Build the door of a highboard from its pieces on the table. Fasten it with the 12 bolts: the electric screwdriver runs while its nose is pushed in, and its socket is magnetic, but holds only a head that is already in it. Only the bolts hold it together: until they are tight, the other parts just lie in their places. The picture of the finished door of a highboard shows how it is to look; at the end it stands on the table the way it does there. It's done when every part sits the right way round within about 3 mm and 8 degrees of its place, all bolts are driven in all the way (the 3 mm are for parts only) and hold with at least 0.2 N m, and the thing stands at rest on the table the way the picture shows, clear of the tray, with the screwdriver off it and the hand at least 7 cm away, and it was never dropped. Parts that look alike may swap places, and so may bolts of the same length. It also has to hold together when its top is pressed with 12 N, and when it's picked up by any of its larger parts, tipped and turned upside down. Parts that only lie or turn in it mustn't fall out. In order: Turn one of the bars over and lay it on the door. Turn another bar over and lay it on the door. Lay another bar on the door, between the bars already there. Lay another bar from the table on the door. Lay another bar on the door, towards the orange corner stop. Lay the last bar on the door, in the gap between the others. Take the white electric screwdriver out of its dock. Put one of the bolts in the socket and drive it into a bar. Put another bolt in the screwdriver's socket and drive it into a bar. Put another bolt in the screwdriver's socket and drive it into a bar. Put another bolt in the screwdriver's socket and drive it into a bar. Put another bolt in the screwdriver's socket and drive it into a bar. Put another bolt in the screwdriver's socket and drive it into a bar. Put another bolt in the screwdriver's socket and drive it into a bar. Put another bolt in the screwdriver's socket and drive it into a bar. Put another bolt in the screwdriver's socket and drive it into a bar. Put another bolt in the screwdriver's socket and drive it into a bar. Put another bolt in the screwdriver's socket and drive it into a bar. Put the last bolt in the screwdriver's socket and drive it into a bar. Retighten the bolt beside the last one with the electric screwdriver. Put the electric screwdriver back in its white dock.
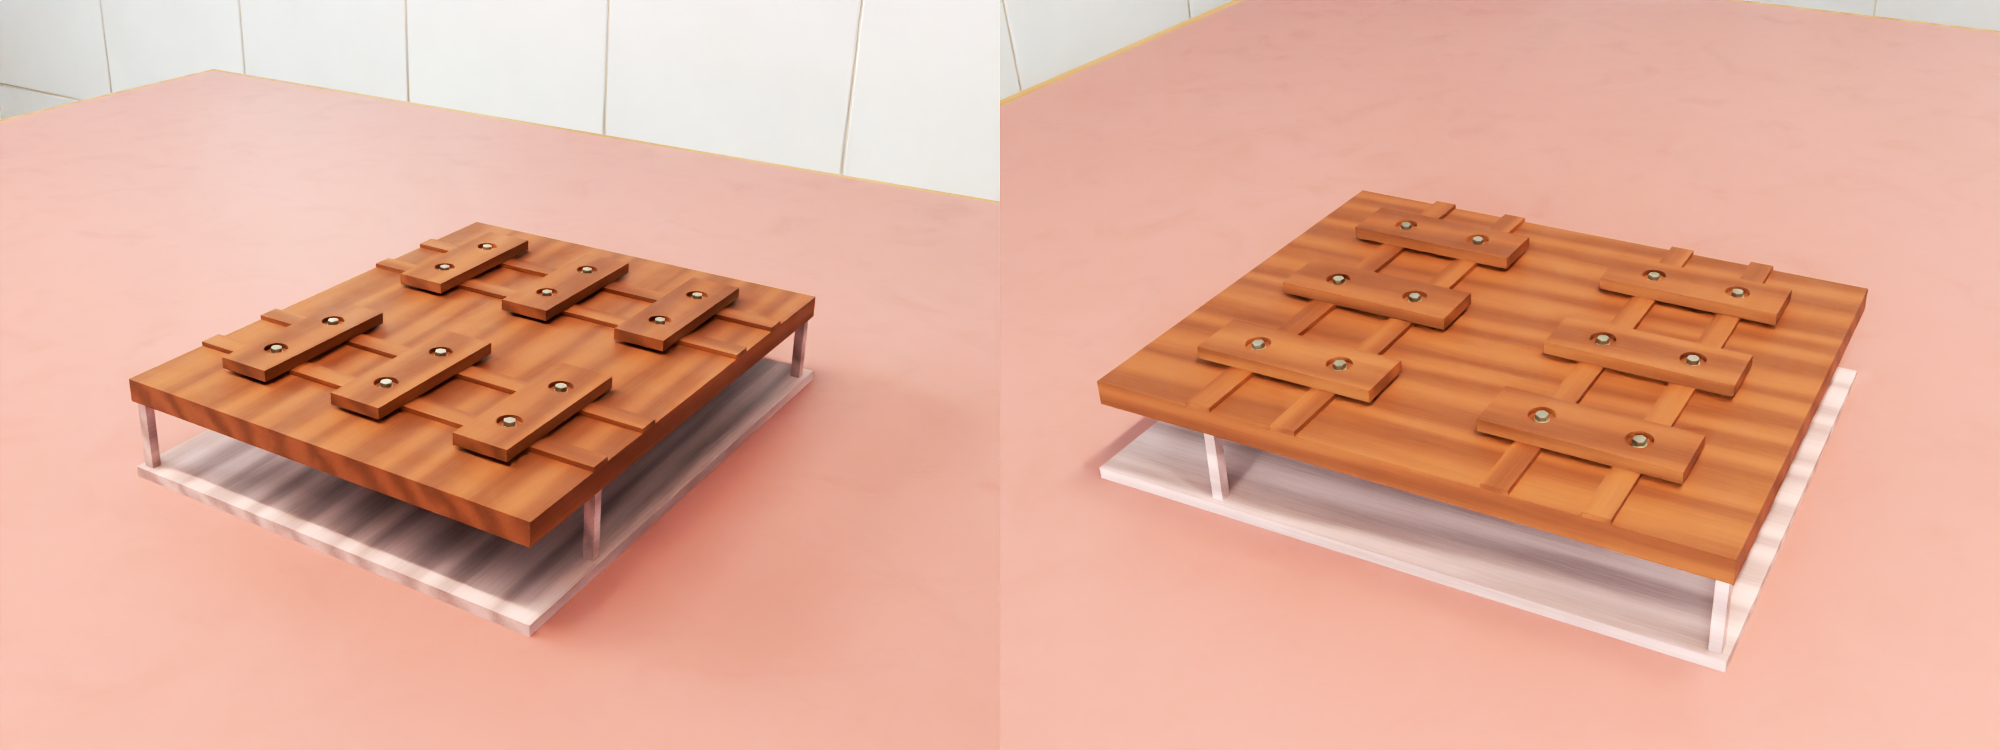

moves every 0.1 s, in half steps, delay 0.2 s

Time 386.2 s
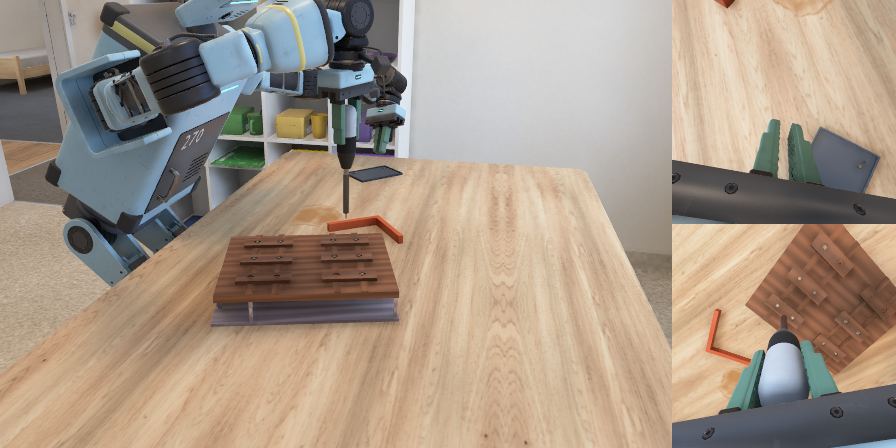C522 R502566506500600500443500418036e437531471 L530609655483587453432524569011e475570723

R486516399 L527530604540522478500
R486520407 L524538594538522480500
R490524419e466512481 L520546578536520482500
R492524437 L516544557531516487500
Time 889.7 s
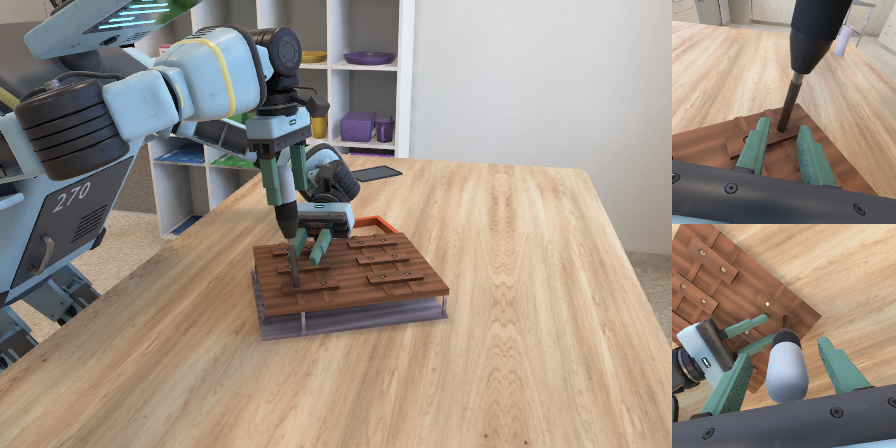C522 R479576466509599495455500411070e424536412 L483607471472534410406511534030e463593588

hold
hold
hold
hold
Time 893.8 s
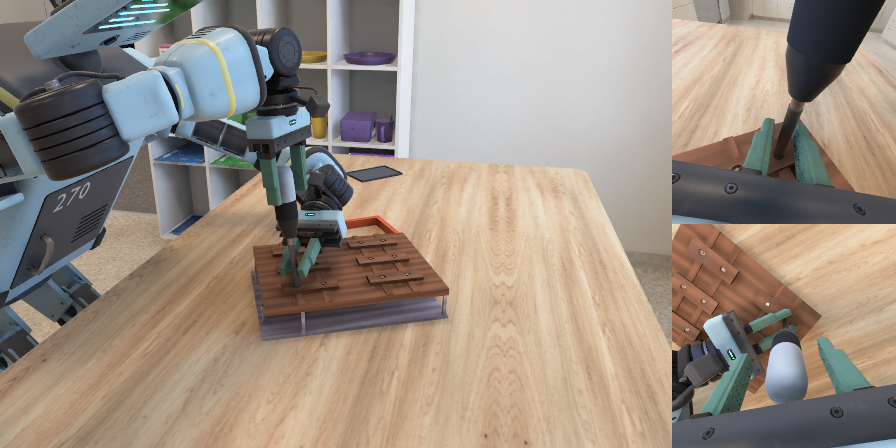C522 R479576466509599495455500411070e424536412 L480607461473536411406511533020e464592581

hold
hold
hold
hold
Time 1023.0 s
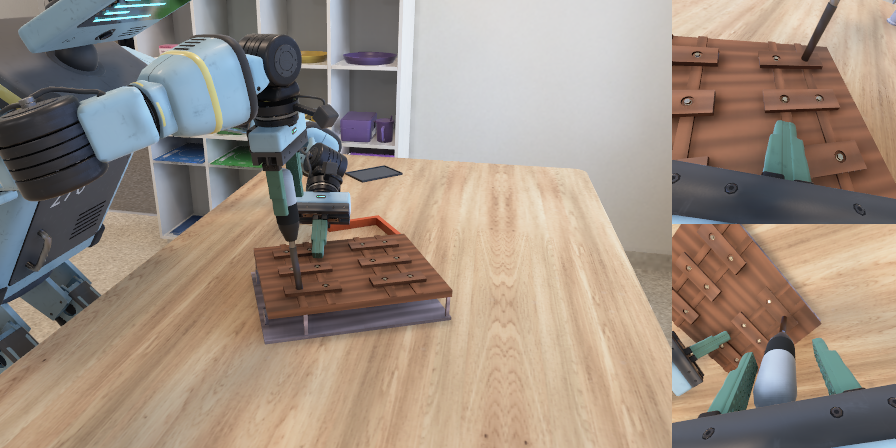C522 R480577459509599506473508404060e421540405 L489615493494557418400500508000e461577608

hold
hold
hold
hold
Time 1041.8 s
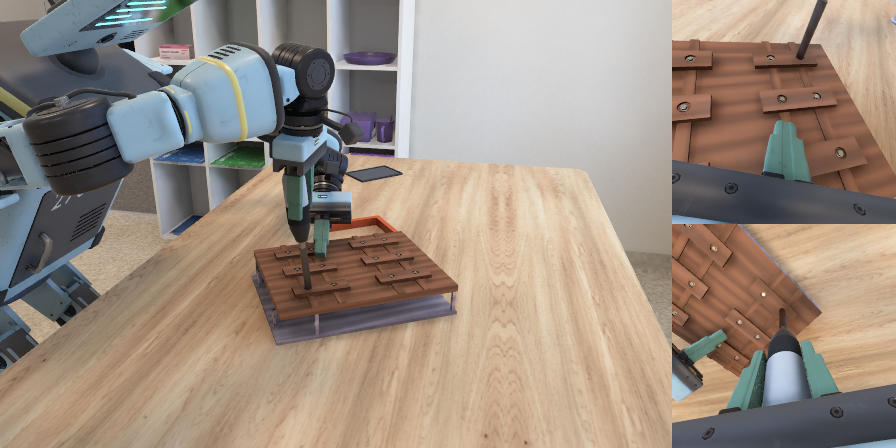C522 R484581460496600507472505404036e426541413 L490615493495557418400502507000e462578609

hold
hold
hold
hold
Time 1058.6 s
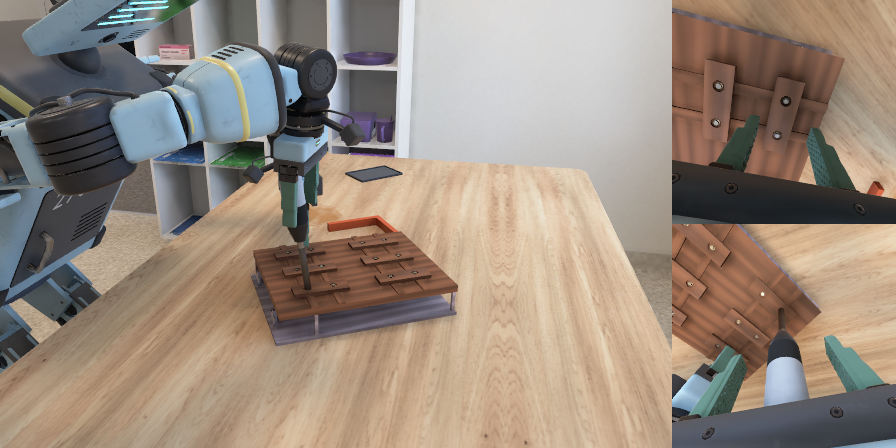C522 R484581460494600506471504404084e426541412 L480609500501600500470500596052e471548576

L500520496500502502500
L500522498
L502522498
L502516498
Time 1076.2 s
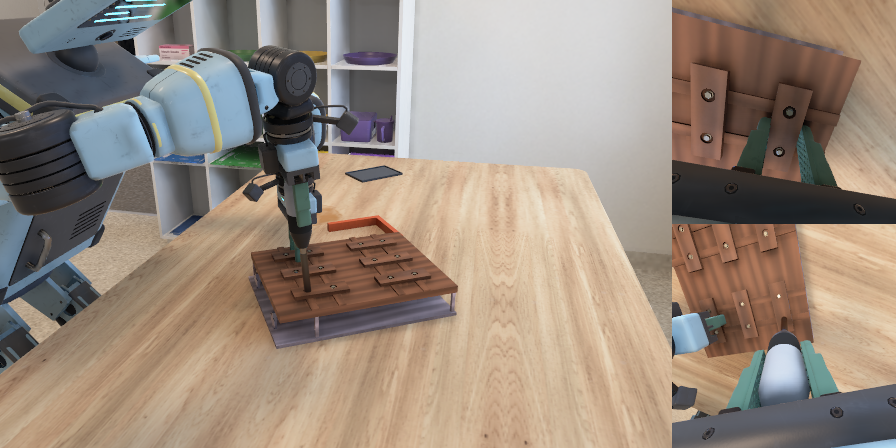C522 R484580455507599515533512406036e420544403 L480617497500600499470501595029e471552573

R522502460
R522502458
hold
R520504460507504507500
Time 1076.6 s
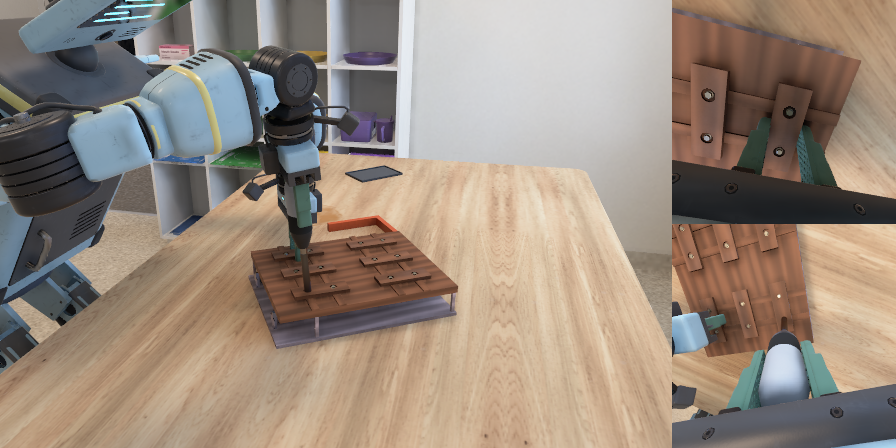C522 R485580454506598517533514407036e420544403 L480616497500600500470500595029e471552572

hold
hold
hold
hold
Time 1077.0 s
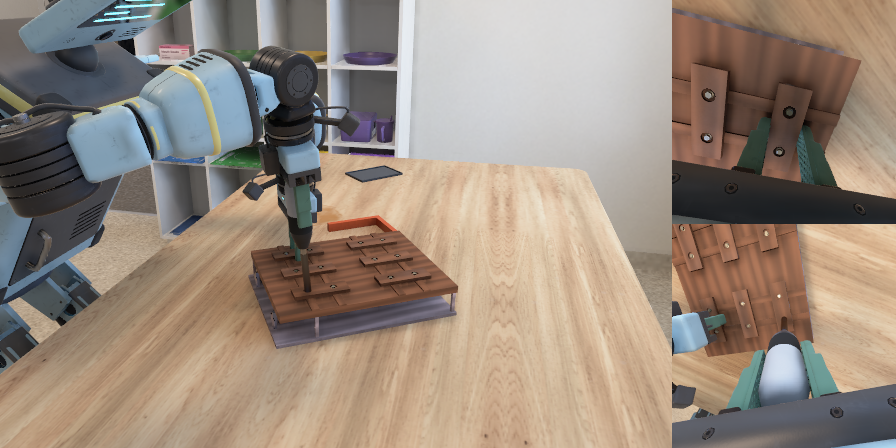C522 R485580454506598517533514407036e419544402 L480616497500600500470500595029e471552572

hold
hold
hold
hold
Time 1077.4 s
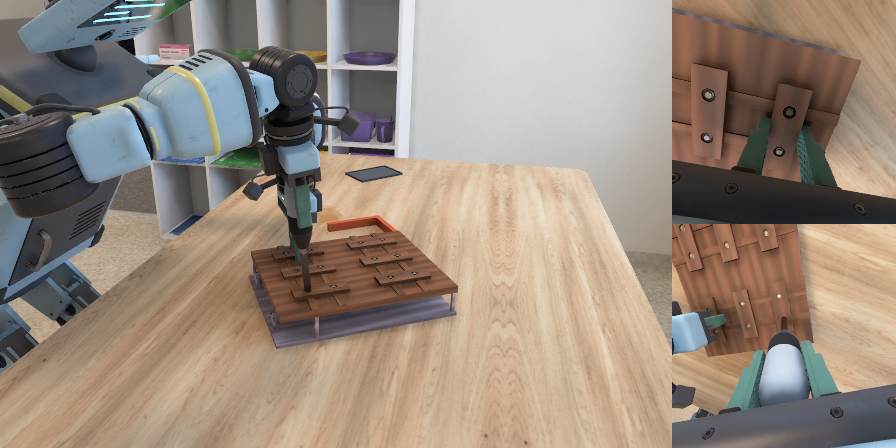C522 R485580454507598517533514407036e419544402 L480616497500600500470500595029e471552572

hold
R513502467
hold
hold
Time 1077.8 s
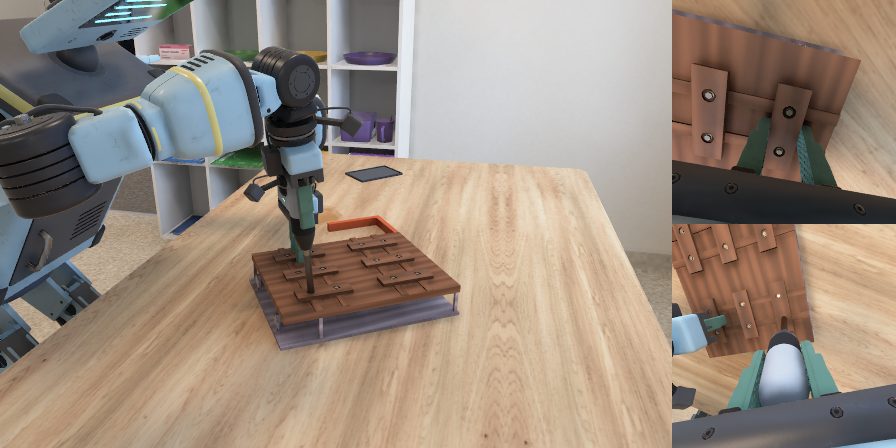C522 R486580453507598517533514407036e419544402 L480617496501600498468502595029e471552573

hold
R513504469
R513502469
hold
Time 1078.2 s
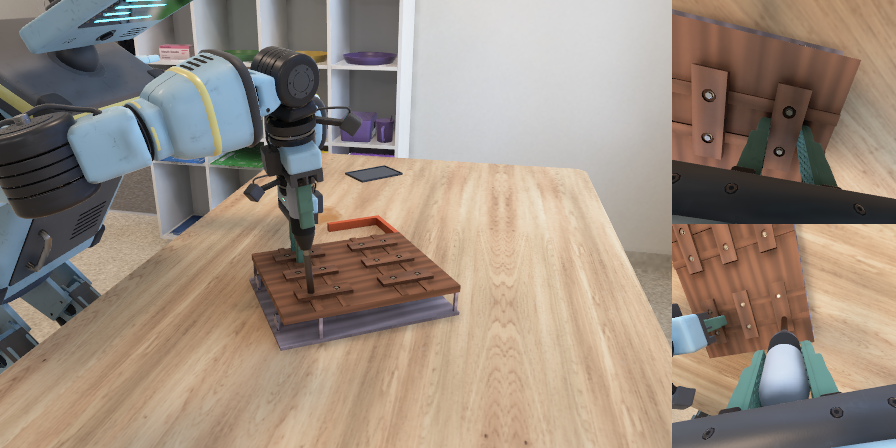C522 R486580453507598517533514407036e419544402 L480617496501600498468503595029e471552573

hold
hold
hold
hold
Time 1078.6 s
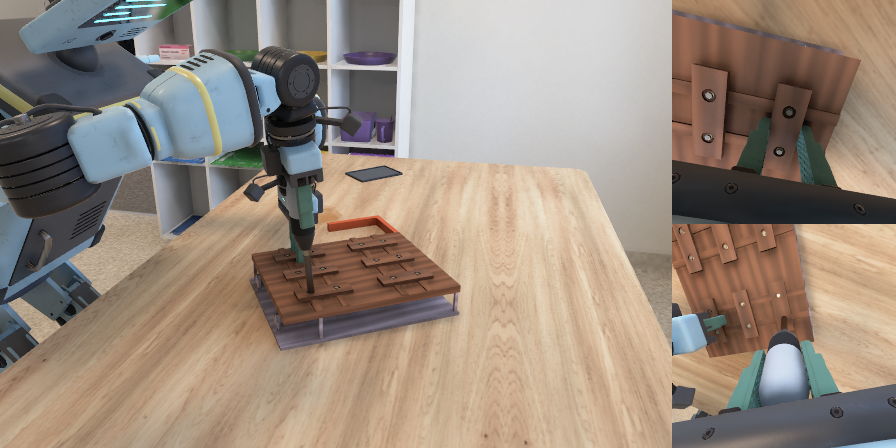C522 R485580453507598517533514407036e419544402 L480617496501600498469503595029e471552573

hold
hold
hold
hold
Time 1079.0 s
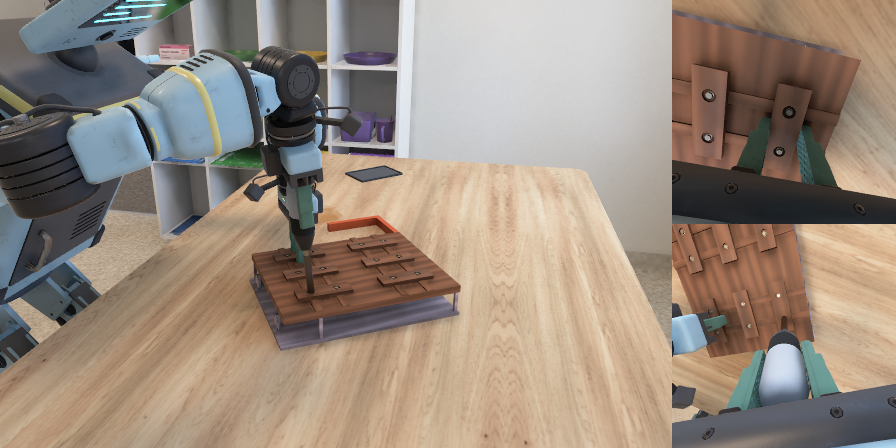C522 R485580453507598517533514407036e419544402 L480617496501600497469503595029e471552573

hold
hold
R515504470
hold
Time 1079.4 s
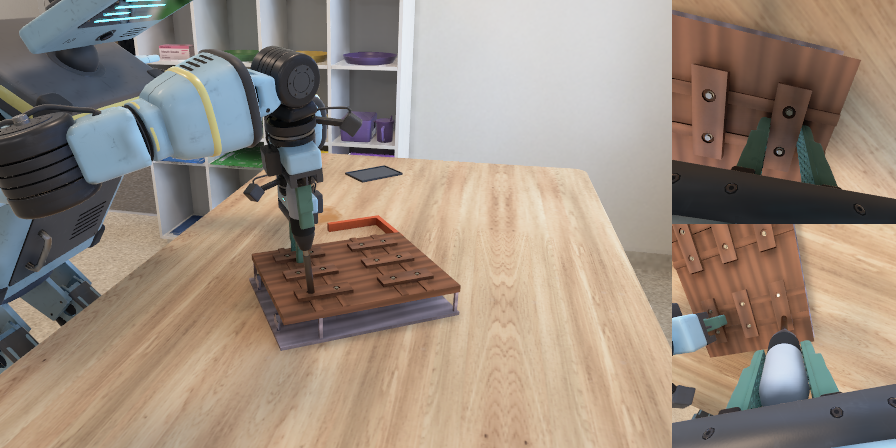C522 R485580453507598517533514407036e419544402 L480617496501600497469503595029e471552573

hold
hold
hold
hold
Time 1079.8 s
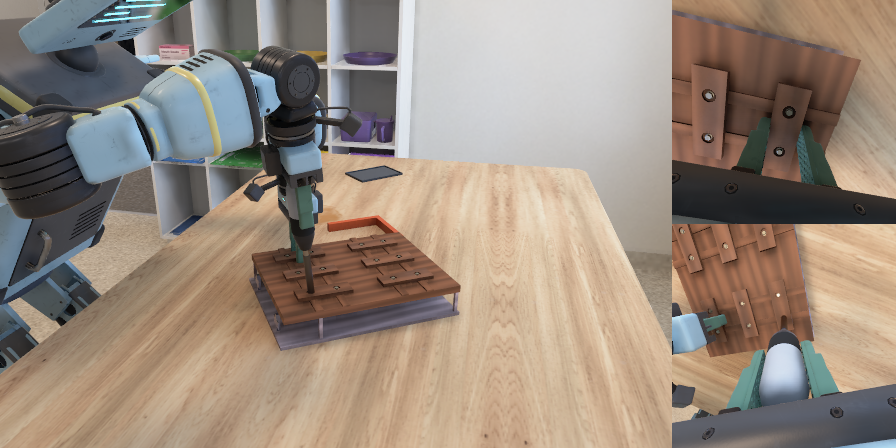C522 R485580453507598518533514407036e419544402 L480617496501600497469503595029e471552573

hold
hold
hold
hold
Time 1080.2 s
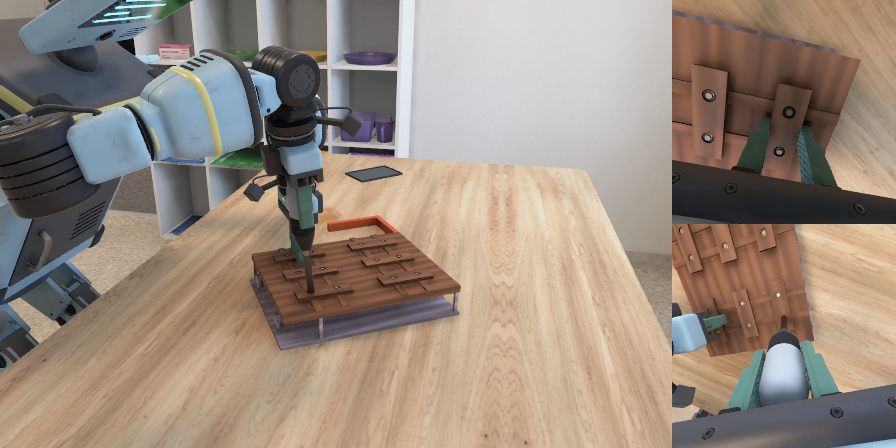C522 R485580452506598518533515407036e419544402 L480617496501600497469503595029e471552573

hold
hold
hold
hold
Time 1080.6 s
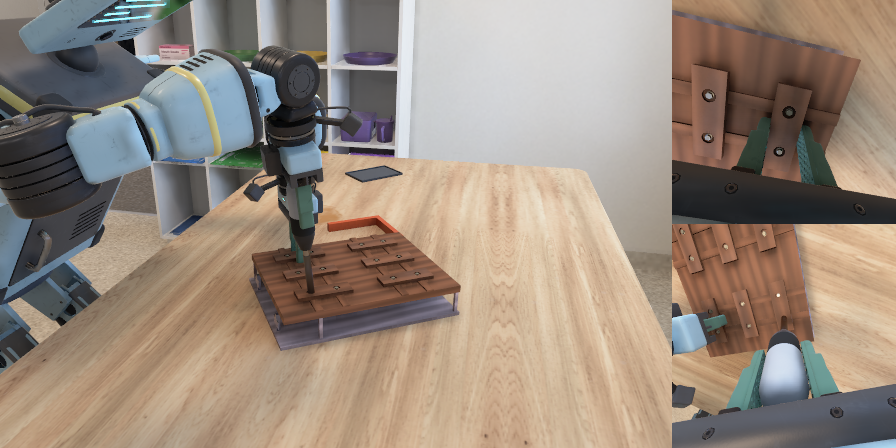C522 R485580452507598518533514407036e419544402 L480617496501600497469503595029e471552573

hold
L501548526
L501552526
L501554526
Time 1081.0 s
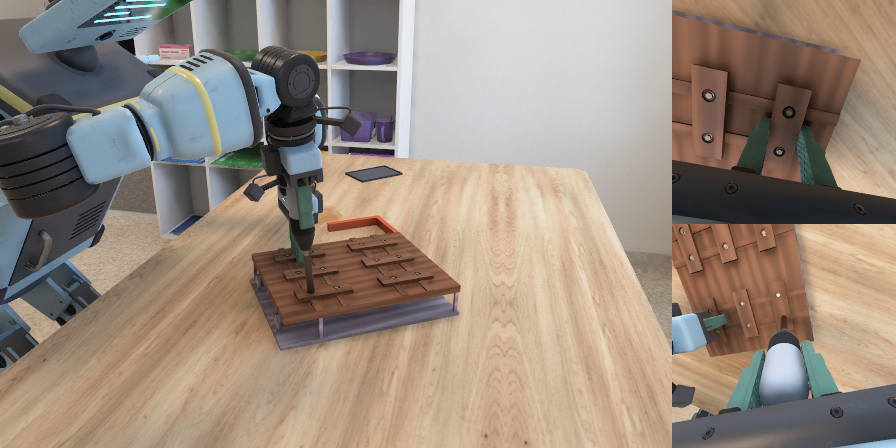C522 R485580452507598518533514407036e419544402 L480617496501600497469503595029e471552573

L500556524
hold
hold
R515508472 L501558526
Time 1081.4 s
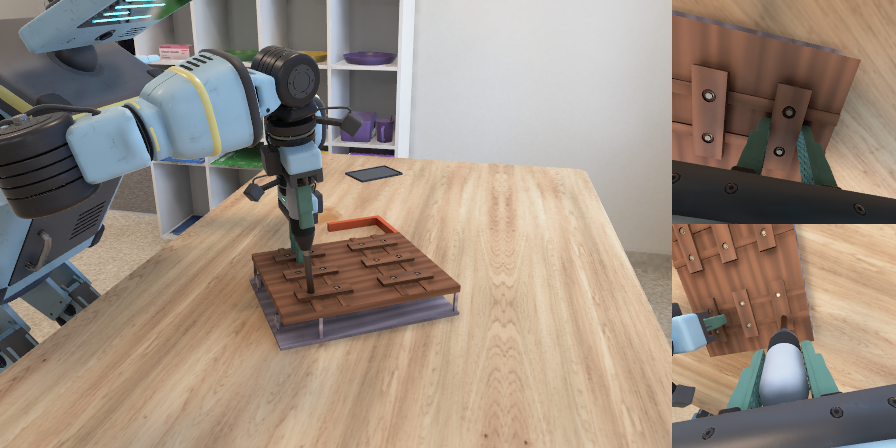C522 R485580452507598518533514407036e419544402 L480617496501600497469503595029e471553573

R515506470
hold
R515508470
R515506472
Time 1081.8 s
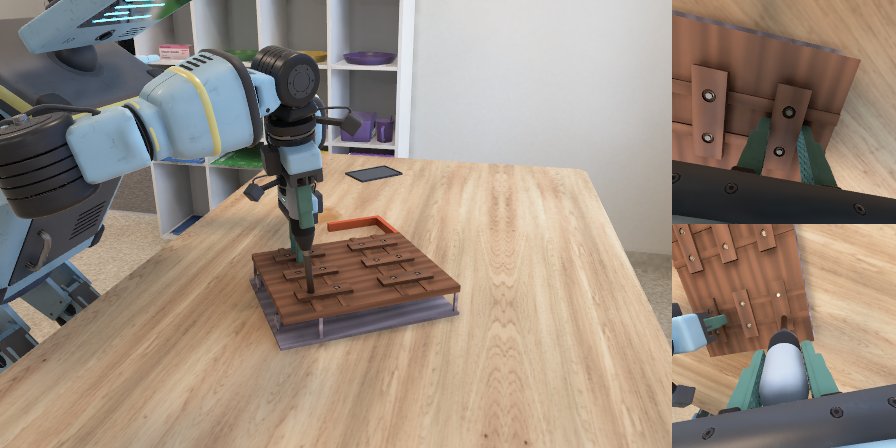C522 R485580452506598518533515407036e419544402 L480617496501600497469503595029e471553573

R517506472
R521504472505502512500
R525506473
R525504473505502510500
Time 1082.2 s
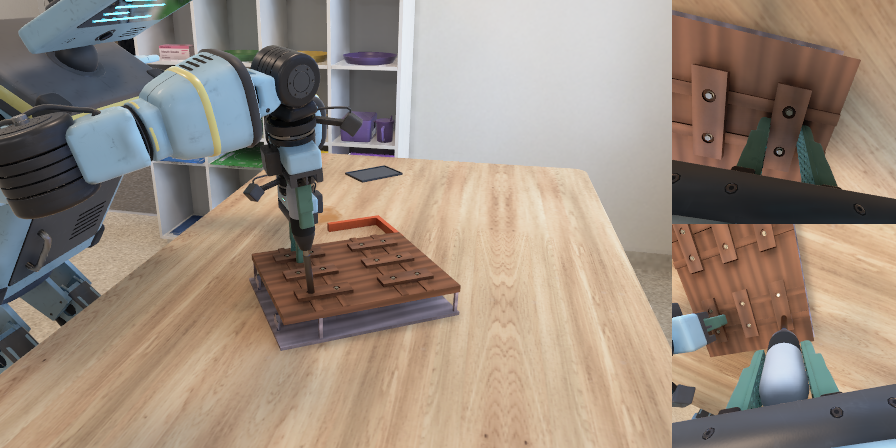C522 R486580452505598518533515407036e420544403 L480617496501600497469503595029e471553573

R527504473
hold
hold
hold
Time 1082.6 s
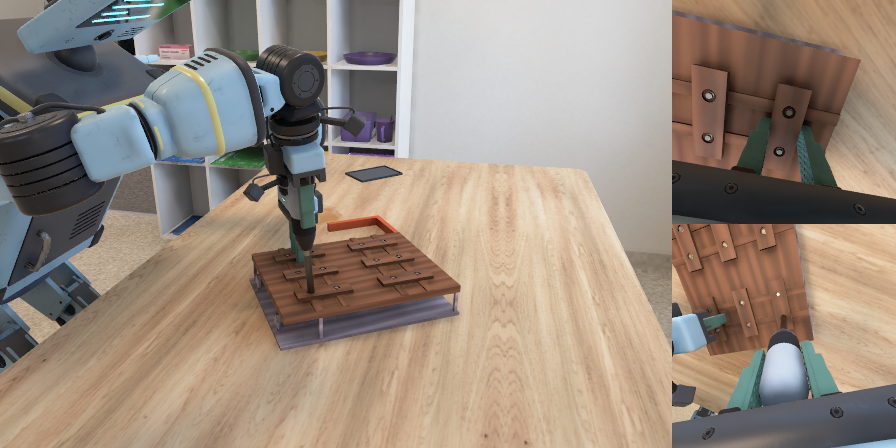C522 R486580452504598517533515407036e421544404 L480617496501600497469503595029e471553573

hold
hold
hold
hold
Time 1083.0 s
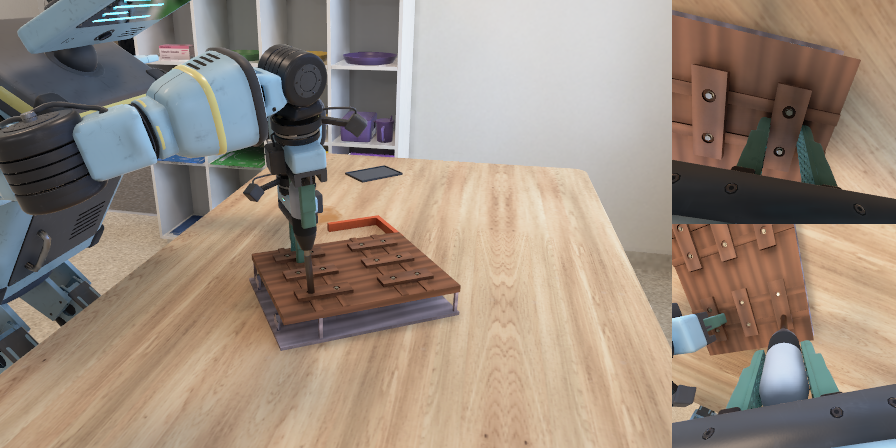C522 R486580453504598517533515407036e421544404 L480617496501600497469503595029e471553573

hold
hold
hold
hold
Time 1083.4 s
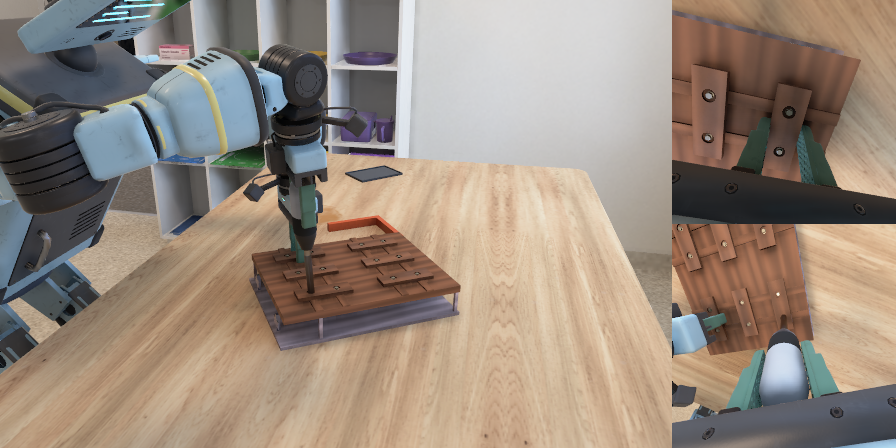C522 R486580453504598517533515407036e421544404 L480617496501600497469503595029e471553573

hold
hold
hold
hold
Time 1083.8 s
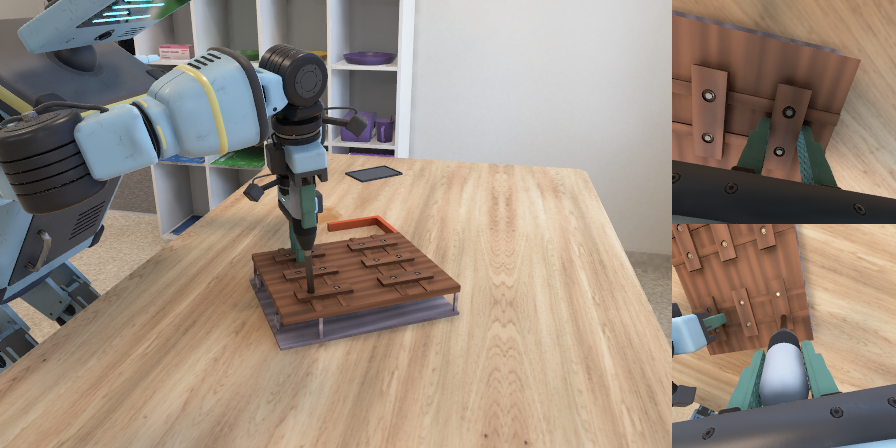C522 R486580453503599517533515407036e421544405 L480617496501600497469503595029e471553573

hold
hold
hold
hold
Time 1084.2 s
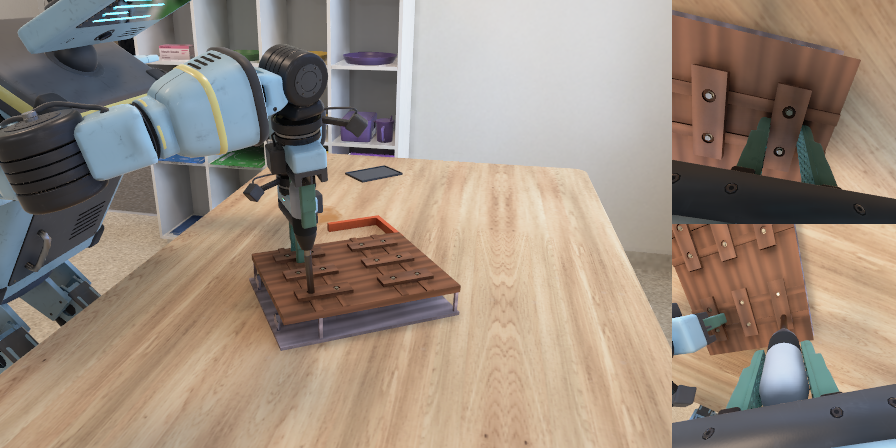C522 R486580453503599517533515407036e421544405 L480617496501600497469503595029e471553573

hold
hold
hold
hold
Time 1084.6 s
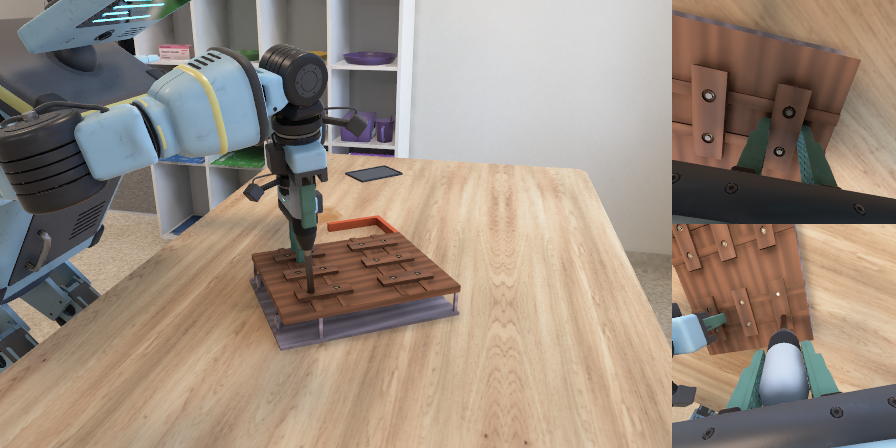C522 R486580453503599517533515407036e421544405 L480617496501600497469503595029e471553573

hold
hold
hold
hold
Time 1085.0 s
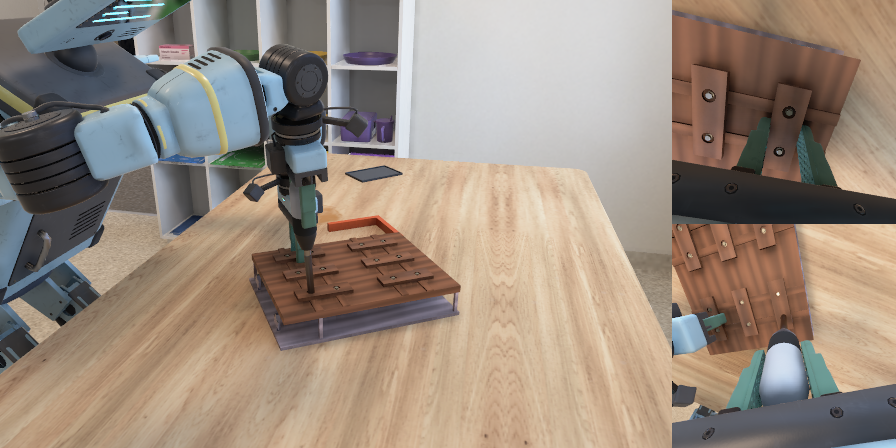C522 R486580453503599517533515407036e421544405 L480617496501600497469503595029e471553573

hold
hold
hold
R521504474505504506500
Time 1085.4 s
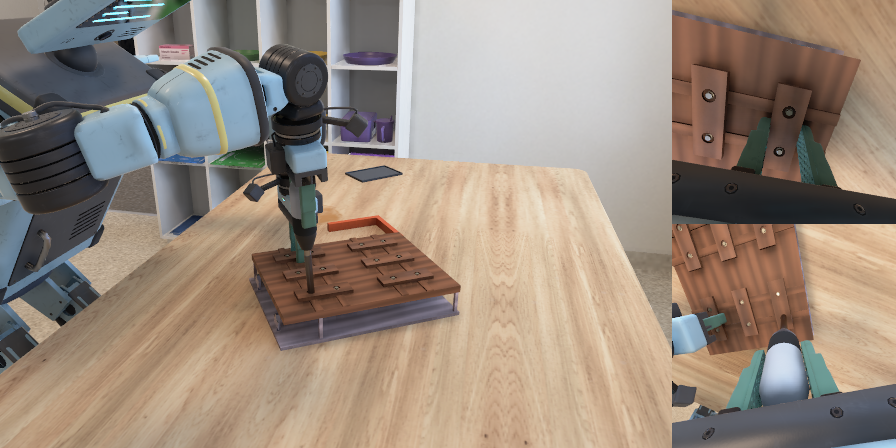C522 R486580453503599517533515407036e421544405 L480617496501600497469503595029e471553573

R520504476
R518504478502504504500
R516504480
R516504482502504502500
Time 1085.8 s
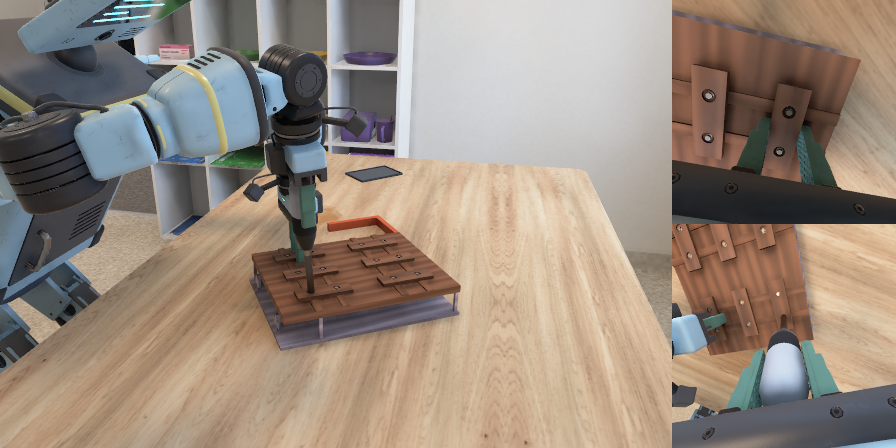C522 R486580453504599517533515407036e421544404 L480617496501600497469503595029e471553573

R514504482500504502500
R513502485
R511502487500502500500
hold
